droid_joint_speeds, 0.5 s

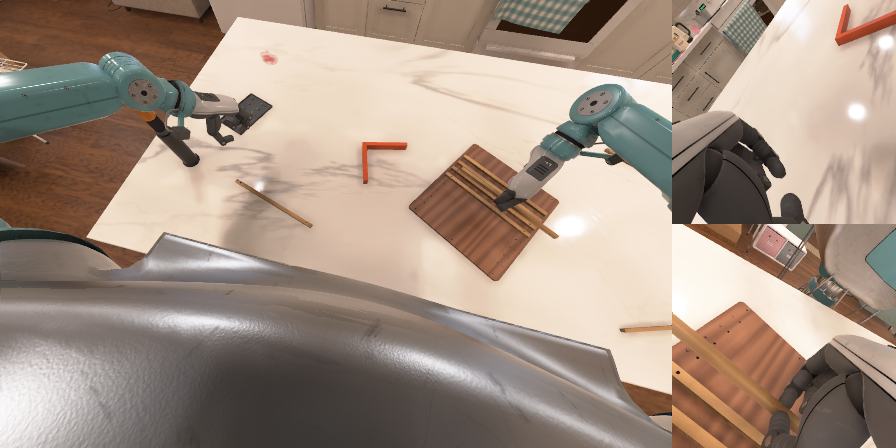R joints 75 41 -80 59 104 -99 -129, 476 -317 55, 3 -2 -100, -84 55 -4, 0, tips 18 35 106, 19 54 108, 6 43 69. L joints 61 79 -72 107 77 -36 0, 474 364 92, 0 0 -100, -87 49 0, 9, tips 17 -29 106, 18 -64 107, 7 -43 74. Torso joints 280. Base. Head 15 69. Camera 133 14 548, 35 9 -93, 25 -97 0

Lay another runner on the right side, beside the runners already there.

[-0.18, -0.05, -0.02, 0.20, -0.13, 0.29, 0.18, 1.00, 0.000, 0.000, 0.000, 0.000, 0.000, 0.000, 0.000, 0.000, 0.000, 0.00, 0.00, 0.00, 0.00, 0.00, 0.00, 0.00, 0.90, 0.000, 0.000, 0.000, 0.000, 0.000, 0.000, 0.000, 0.000, 0.000, 0.000, 0.000, 0.000, 0.000, 0.00, 0.00]
